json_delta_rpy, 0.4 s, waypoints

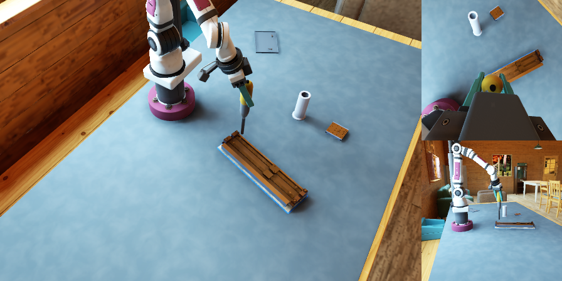R 310 -13 218, 29 26 -92, 66 -75 0, 34. Camera 606 -670 946, -33 51 -80, 84 55 0

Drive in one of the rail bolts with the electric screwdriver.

{"arm": {"position": {"x": -2.7, "y": -5.3, "z": -9.5}, "rotation": {"roll": -0.3, "pitch": 0.4, "yaw": 1.5}, "grip": 0.31}}
